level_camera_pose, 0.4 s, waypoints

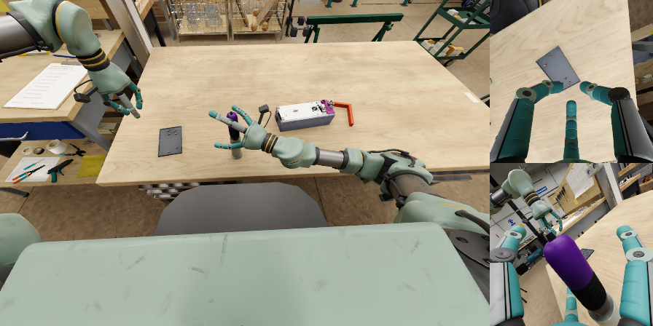R -71 400 372, -89 -4 46, 18 89 43, 142, tips 0 -82 146, 71 41 146, -71 41 147. L -373 391 421, 1 100 -1, -99 1 -17, 31, tips 0 24 147, 20 -12 146, -20 -12 146. Base. Camera 572, 0 87 49, 100 0 0
R482600343411496546518589543142t500500500i500500500m500500500 L407598355501600499401501483031t500500500i500500500m500500500 B500500500

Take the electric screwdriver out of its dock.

R477600346411497546518589542142 Lt500500499
